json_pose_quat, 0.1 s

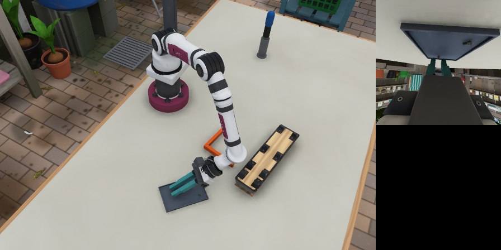R 252 -373 784, -58 -58 -57, 71 -71 0, 14. Camera 539 -804 1764, -31 55 -78, 87 49 1
{"arm": {"position": [0.252, -0.373, 0.784], "rotation": [0.175, 0.819, 0.339, -0.427], "gripper": 0.014}}

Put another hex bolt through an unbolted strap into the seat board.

{"arm": {"position": [0.251, -0.373, 0.779], "rotation": [0.188, 0.809, 0.363, -0.422], "gripper": 0.013}}
